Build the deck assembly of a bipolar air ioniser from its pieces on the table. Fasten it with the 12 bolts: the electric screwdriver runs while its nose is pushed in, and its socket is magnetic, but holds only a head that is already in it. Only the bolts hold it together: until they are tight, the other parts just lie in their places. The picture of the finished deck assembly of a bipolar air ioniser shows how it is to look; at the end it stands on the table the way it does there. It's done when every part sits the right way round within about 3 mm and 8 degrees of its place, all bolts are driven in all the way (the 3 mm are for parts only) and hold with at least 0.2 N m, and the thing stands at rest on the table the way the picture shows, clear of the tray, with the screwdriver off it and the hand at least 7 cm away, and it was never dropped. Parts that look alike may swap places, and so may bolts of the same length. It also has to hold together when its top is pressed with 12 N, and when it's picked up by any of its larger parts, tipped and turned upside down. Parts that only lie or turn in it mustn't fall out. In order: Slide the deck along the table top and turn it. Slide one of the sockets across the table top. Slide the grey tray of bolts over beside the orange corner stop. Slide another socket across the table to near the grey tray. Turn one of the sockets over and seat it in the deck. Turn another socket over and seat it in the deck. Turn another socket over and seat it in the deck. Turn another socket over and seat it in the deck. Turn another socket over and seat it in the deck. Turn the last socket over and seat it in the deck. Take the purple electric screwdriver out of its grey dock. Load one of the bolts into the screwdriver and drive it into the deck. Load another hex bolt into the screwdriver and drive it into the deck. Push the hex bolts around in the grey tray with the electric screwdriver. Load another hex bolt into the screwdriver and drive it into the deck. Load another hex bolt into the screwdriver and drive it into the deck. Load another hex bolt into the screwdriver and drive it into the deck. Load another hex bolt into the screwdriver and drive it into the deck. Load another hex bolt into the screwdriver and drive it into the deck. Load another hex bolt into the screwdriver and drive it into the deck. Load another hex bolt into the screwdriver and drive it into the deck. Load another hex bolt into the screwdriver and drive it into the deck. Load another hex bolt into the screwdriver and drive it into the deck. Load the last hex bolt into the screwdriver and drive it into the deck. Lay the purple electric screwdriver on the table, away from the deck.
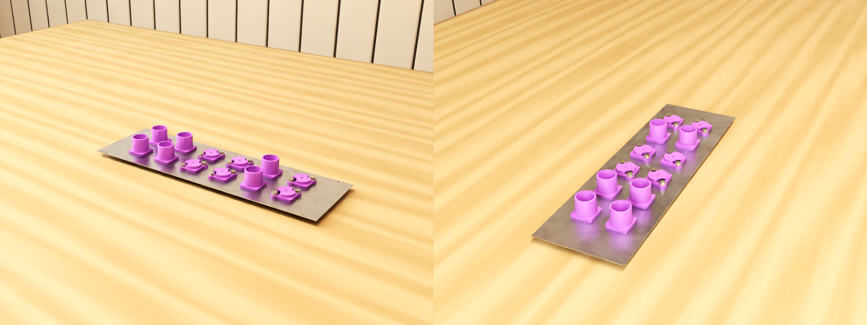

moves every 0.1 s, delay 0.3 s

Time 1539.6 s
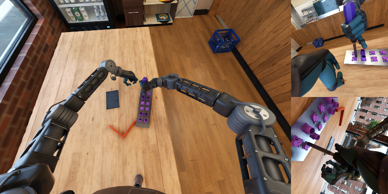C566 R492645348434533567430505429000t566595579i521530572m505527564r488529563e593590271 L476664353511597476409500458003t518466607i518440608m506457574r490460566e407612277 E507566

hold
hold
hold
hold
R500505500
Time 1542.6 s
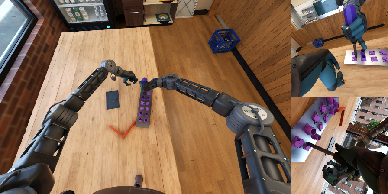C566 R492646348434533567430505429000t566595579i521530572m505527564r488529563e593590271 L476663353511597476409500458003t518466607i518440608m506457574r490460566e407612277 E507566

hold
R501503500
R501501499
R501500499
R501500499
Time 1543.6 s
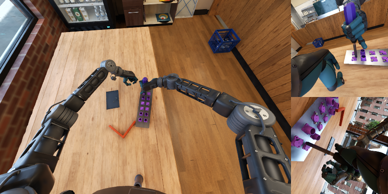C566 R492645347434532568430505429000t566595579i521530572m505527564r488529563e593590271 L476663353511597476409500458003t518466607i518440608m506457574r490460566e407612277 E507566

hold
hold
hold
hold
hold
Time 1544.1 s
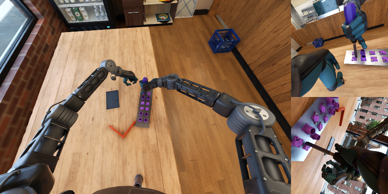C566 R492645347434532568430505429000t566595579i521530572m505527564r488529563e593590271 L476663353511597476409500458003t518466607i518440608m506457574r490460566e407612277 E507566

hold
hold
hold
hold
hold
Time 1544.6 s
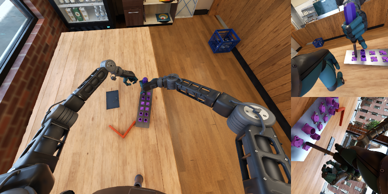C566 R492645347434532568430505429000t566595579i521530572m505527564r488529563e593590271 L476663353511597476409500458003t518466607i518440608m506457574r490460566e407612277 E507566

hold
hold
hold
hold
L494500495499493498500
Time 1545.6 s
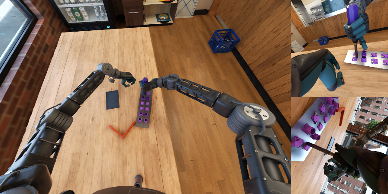C566 R492645347434532568430505429000t566595579i521530572m505527564r488529563e594590271 L471663349520595476420502440003t518466607i518440608m506457574r490460566e397614269 E507566

R499497485512500499500e515501492 L479499482495476495500e467492470
R499497483514500498500 L480499482495476496500
R499498482515500498500 L481500483496475498500
R499499482516500498500 L483501484497475499500
R499499484513500498500 L485502484497476501500
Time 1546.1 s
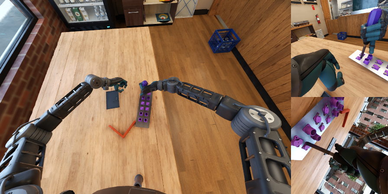C566 R490641336434521572430518431000t566595579i521530572m505527564r488529563e597590261 L459660334539590481454501411003t518466607i518440608m506457574r490460566e377610247 E507566

R500497489509500499500 L486502485497476503500
R501494494505500499500 L488503487497475505500
R502492498 L489504488497475507500
R501486501497500500500 L490505489497476508500
R501480503492500501500 L490506490498476508500
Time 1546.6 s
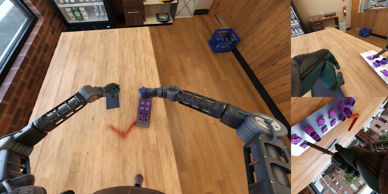C566 R490640329434507575431534436000t566595579i521530572m505527564r488529563e603593256 L450661326541591496499496400003t518466607i518440608m506457574r490460566e369607236 E507566

R500477507489500501500 L490507490498476508500
R500481512486500501500 L490508490497476508500
R500486518485500501500 L490509490497476509500
R500490521485500501500 L491510490497477509500
R501492521486500501500 L491511489497477509500
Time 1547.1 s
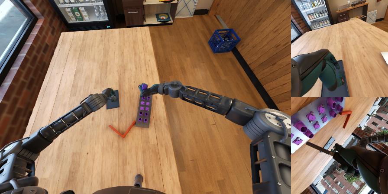C566 R490630332434519573430521432000t566595579i521530572m505527564r488529563e603584260 L443664319525596508548495412003t518466607i518440608m506457574r490460566e373615232 E507566

R502493519488500501500 L490512489497476509500e521518507
R501495513492500500500 L491512490497477508500
R500498506 L492510492497479508500
L495507494497486506500
L498504497
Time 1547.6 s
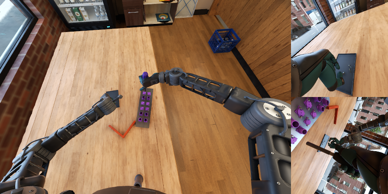C566 R491627341434531568430506429000t566595579i521530572m505527564r488529563e596578265 L438669314508599511578501437003t518466607i518440608m506457574r490460566e384625234 E507566

hold
L500500500500500500500
hold
R501499500499500500500
hold
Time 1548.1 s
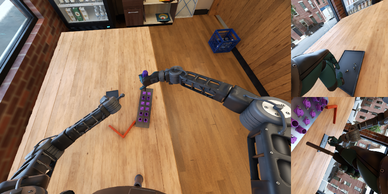C566 R490627341434532568430506429000t566595579i521530572m505527564r488529563e595577265 L436671313501600509585504448003t518466607i518440608m506457574r490460566e388627235 E507566

hold
R500500500
hold
hold
hold
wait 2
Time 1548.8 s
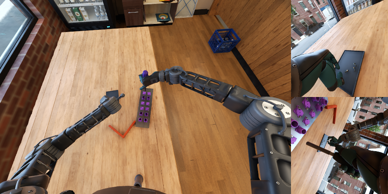C566 R491627341434532568430505429000t566595579i521530572m505527564r488529563e595577265 L436671313502600509585503448003t518466607i518440608m506457574r490460566e388627235 E507566

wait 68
L500501501
L501502503
L502502504
L503502504
L502502504
L502502504
L502502504
L502503504
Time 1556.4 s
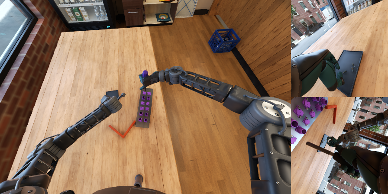C566 R491627341434532568430505429000t566595579i521530572m505527564r488529563e595577265 L437672314502600509585503448003t518466607i518440608m506457574r490460566e389628236 E507566

L501503504
L501504503
L501504502
L501504501
L500504501
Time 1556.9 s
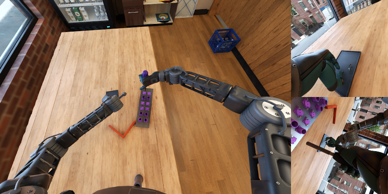C566 R491627341434532568430505429000t566595579i521530572m505527564r488529563e595577265 L438674316502600509585503448003t518466607i518440608m506457574r490460566e391629237 E507566

L500503500
L500502500
L500502500
hold
L500501500
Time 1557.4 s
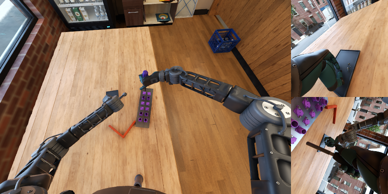C566 R491627341434532568430505429000t566595579i521530572m505527564r488529563e595577265 L438676316502600509585504448003t518466607i518440608m506457574r490460566e391629237 E507566

L501501500
L501502501
L500500500
Lt500501501
hold
hold
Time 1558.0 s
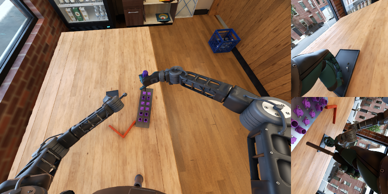C566 R491627341434532568430505429000t566595579i521530572m505527564r488529563e595577265 L438676316502600509585503448002t518466606i518440608m506457574r490460566e392629237 E507566

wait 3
L500501501t499501500
L500502502t499496500i500505500
Lt500496500
L500502500i501505500
Lt501498500i501505500
Li500505500
hold
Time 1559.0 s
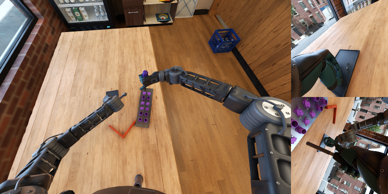C566 R490627341434532568430505429000t566595579i521530572m505527564r488529563e595577265 L438676317502600509585504448000t517462606i519445608m506457574r490460566e392629237 E507566

Lt500501500
Lt500498498i500503498m500500498r500500498
Lt500496497i501504497m500500497r500500497
Lm500500497r500500497
Lt501495498i501505498m500500497r500500497
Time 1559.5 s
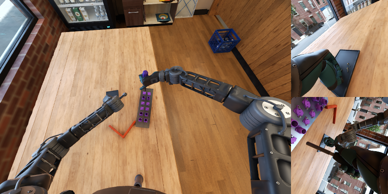C566 R493629347434532568430505429000t566595579i521530572m505527564r488529563e598579271 L440678323502600510585504448000t518462606i519448608m506457574r490460566e394631243 E507566

Lt501497499i501504498m500500497r500500497
Lm500500497r500500497
Li500503499m500500497r500500497
Lm500500497r500499498
Lm500499498
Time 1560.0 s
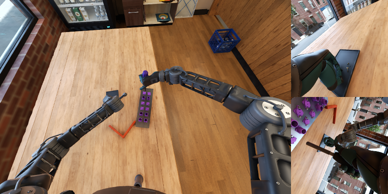C566 R491627341434532568430505429000t566595579i521530572m505527564r488529563e595577265 L438677317502600509585504448000t518461605i520449607m506457569r490460560e392629237 E507566

Lt500497499r500499500
hold
Lm500500501
hold
hold
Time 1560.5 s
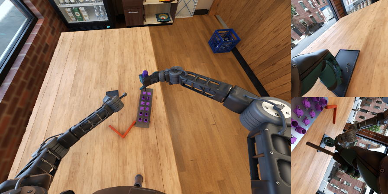C566 R493629347434532568430505429000t566595579i521530572m505527564r488529563e597579271 L440678323502600510585504448000t518462605i519449607m506456566r490459559e394631243 E507566

L500493499500502500500
L500480499500505499500i501503498
L498478500500511496500t501496499i501504498
L497486500501518494500i501505497m500500499r500499499
L497493499501522493500t501495498m500499498
L499496499501523493500r500499498
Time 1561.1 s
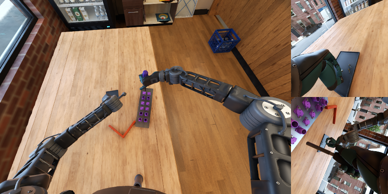C566 R491627341434532568430505429000t566595579i521530572m505527564r488529563e595577265 L438670317507599509578501438000t518461606i520449608m506456566r490458559e388627236 E507566

L500496501501523493500i501506497m500499498e471473490
L499496501501523493500
L498496501501523492500
L498497500501523492500i501505496m500500499
L499497500501523492500r500500499
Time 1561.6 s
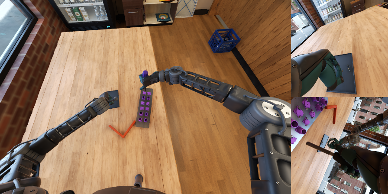C566 R491627341434532568430505429000t566595579i521530572m505527564r488529563e595577265 L438668316520598505548495413000t518461606i519449608m506455564r490457557e372614230 E507566

L499497500501523492500
L499497501501523492500
L499497501501523492500
L499496501500522492500
R500499500 L498496501500522491500
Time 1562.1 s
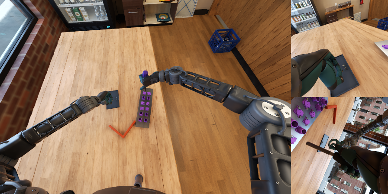C566 R491627341434532568430505429000t566595579i521530572m505527564r488529563e595578265 L438666316534594495506492400000t518461606i519449608m506455563r490457556e362599228 E507566

R492493495501500503500 L498497502498521490500
R481485489503499508500 L498497502496520490500e506512504
R472482482505498511500 L499497501494519488500
R466483477505498513500 L500497500491518486500
R460487473505498514500 L500496501488515485500
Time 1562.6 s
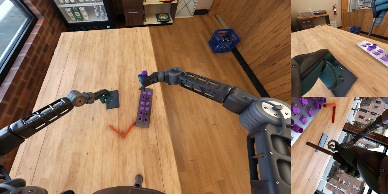C566 R486624339432526568430503429000t566595579i521530572m505527564r488529563e596580265 L438664316544587477465492407000t518461606i519449608m506455563r490457556e361595231 E507566

R456492472505499514500 L500497502486512485500
R455497472505499513500 L499498501484510486500
R456499474505499512500 L499499501482508486500
R458501478505499511500 L499499501481506487500
R461504482504499509500 L500499501480505487500
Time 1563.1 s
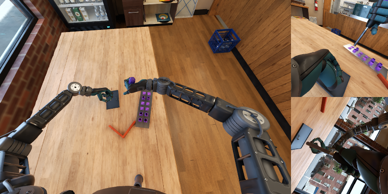C566 R467620331426502567433493426000t566595579i521530572m505527564r488529563e591601268 L440664321555564447440486421000t518461606i519449608m506455563r490457556e373610245 E507566

R469507488502499506500 L500499501481505488500
R478509496 L501500500482505489500
R488508501500500500500 L501500500487504492500
R495503501
hold
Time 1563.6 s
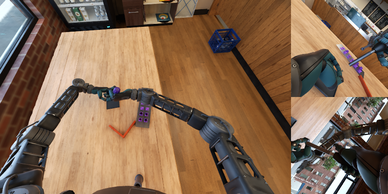C566 R446620317426487566435488425000t566595579i521530572m505527564r488529563e574614258 L438660314560527424428476435000t518461606i519449608m506455563r490457556e385615251 E507566

hold
hold
hold
hold
hold
hold
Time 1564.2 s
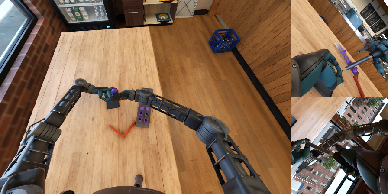C566 R445621317426487566435488425000t566595579i521530572m505527564r488529563e572614258 L438660314559521422426475437000t518461606i519449608m506455563r490457556e387616253 E507566

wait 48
Lt500495498
hold
hold
hold
hold
hold
hold
hold
hold
hold
hold
R500501500 L500501500498500499500
R499503500 L500501500496499497500
R498504500 L500501500495498496500
R498504500 L500501499494499496500
R499503501
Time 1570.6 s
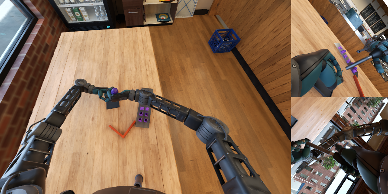C566 R445622317426487566435488425000t566595579i521530572m505527564r488529563e572614258 L438660314560518422426475438000t518461606i519449608m506455563r490457556e388616253 E507566

L500500501498500499500
hold
R499499500
hold
hold
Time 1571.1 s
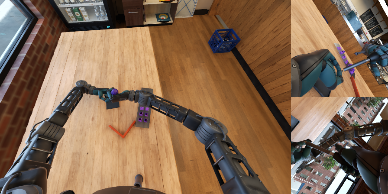C566 R444623318426487566435488425000t566595579i521530572m505527564r488529563e571615258 L438660314561510422426474438000t518461606i519449608m506455563r490457556e390617254 E507566

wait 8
R499501501
L501499500
R499501500 L501499500500499500500
R499501500 L500500500
R499501500
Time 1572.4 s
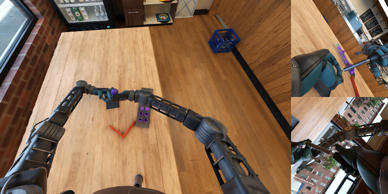C566 R444623318426487566435488425000t566595579i521530572m505527564r488529563e570615258 L438660314561511422426474438000t518461606i519449608m506455563r490457556e390617254 E507566

hold
hold
R499500501 L500500500
hold
R499500500
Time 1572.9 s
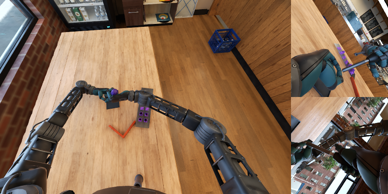C566 R444624318426487566435488425000t566595579i521530572m505527564r488529563e570615258 L438660314562511422426474438000t518461606i519449608m506455563r490457556e389617254 E507566

L499500500501498500500
R500499499 L499500500502496499500
R500500500 L499500500503495499500
L500500500502496499500
R500499501 L500500500500499500500i501506496
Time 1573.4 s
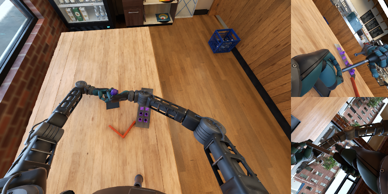C566 R445626323426487566435488425000t566595579i521530572m505527564r488529563e572617264 L440662320564511424428476435000t518461606i519449608m506455563r490457556e390620258 E507566

L501500501499503501500
L501500501498505501500
L501500500497505501500
R500499499 L501500499497505501500
L500500500498505501500
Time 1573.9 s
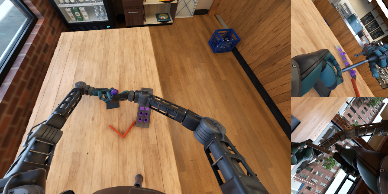C566 R443624318426487566435488425000t566595579i521530572m505527564r488529563e570615258 L438660314564512424427475436000t518461606i519449608m506455563r490457556e388618252 E507566

R500500500 L500500501498506501500
R500500502 L500500501498505501500
hold
hold
R499499500
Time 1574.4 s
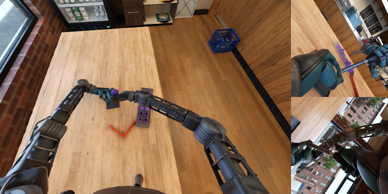C566 R443624318426487566435488425000t566595579i521530572m505527564r488529563e570615258 L438660314556509418422471444000t518461606i519449608m506455563r490457556e393616258 E507566

hold
R500497500
R501496500
R502495500 L500501500
R503494499
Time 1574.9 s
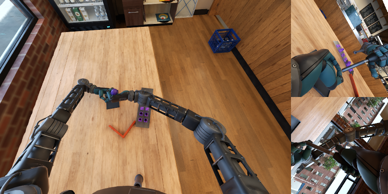C566 R443624318426487566435488425000t566595579i521530572m505527564r488529563e570615258 L438659314556509417422471444000t518461606i519449608m506455563r490457556e393616258 E507566

R503494499
R502495500 Lt501495497
R501497500 L500500500
hold
hold
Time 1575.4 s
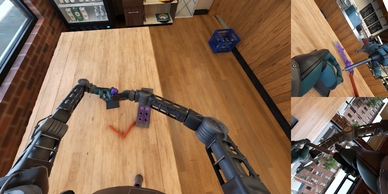C566 R445621317426487566435488425000t566595579i521530572m505527564r488529563e572614258 L438660313556509417422471444000t518460606i520450607m506455563r490457556e393616258 E507566

hold
hold
R500499500
hold
hold
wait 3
